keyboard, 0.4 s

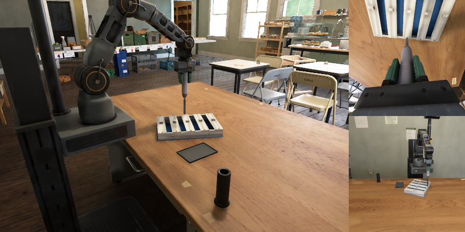R 48 279 1160, 0 100 1, -93 0 -37, 30. Base. Camera 514, -1 38 93, 100 2 0

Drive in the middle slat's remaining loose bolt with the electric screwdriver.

> f4 x29
